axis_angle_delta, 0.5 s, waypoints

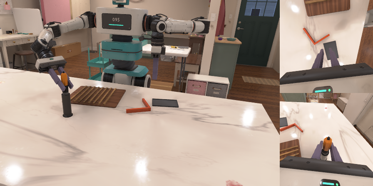R 678 -20 155, 28 74 -62, 94 -35 0, 30. L 390 329 168, 0 0 -100, -99 -16 0, 24. Base. Camera 1454 561 495, -89 -26 -37, -30 95 4

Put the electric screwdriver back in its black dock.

right position: -0.3 -0.8 0.6; rotation: -0.81 0.59 0.03 0.1; gripper: 5.0
left position: 0.0 0.0 0.0
